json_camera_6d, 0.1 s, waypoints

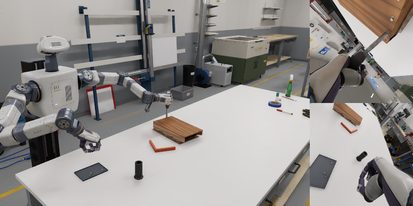R -291 232 1233, -2 94 33, 88 -13 45, 0, tips 17 41 106, 19 53 108, 7 43 70, -10 41 62, -21 39 57. L 111 -28 1992, 40 -19 90, -88 -35 32, 0, tips 35 -64 103, 20 -39 66, 5 -37 66, -9 -31 64, -22 -30 63. Base. Camera 815, 3 -94 -33
{"right": {"position": [-0.291, 0.232, 1.233], "rotation": [-0.468, -0.301, 0.831, 0.884, -0.133, 0.449], "gripper": 0.000, "thumb": [0.017, 0.041, 0.106], "index": [0.019, 0.053, 0.108], "middle": [0.007, 0.043, 0.070], "ring": [-0.010, 0.041, 0.062], "little": [-0.021, 0.039, 0.057]}, "left": {"position": [0.111, -0.028, 1.992], "rotation": [-0.254, 0.918, 0.306, -0.880, -0.350, 0.321], "gripper": 0.000, "thumb": [0.035, -0.064, 0.103], "index": [0.020, -0.039, 0.066], "middle": [0.005, -0.037, 0.066], "ring": [-0.009, -0.031, 0.064], "little": [-0.022, -0.030, 0.063]}, "base": [0.000, 0.000, 0.000]}

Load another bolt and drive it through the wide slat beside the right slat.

{"right": {"position": [-0.291, 0.232, 1.234], "rotation": [-0.472, -0.295, 0.830, 0.881, -0.138, 0.452], "gripper": 0.000, "thumb": [0.017, 0.042, 0.105], "index": [0.019, 0.052, 0.107], "middle": [0.006, 0.043, 0.070], "ring": [-0.010, 0.041, 0.062], "little": [-0.021, 0.039, 0.057]}, "left": {"position": [0.112, -0.025, 1.993], "rotation": [-0.258, 0.915, 0.310, -0.878, -0.356, 0.320], "gripper": 0.000, "thumb": [0.034, -0.066, 0.102], "index": [0.020, -0.045, 0.058], "middle": [0.005, -0.044, 0.060], "ring": [-0.010, -0.042, 0.055], "little": [-0.023, -0.041, 0.048]}, "base": [0.000, 0.000, 0.000]}
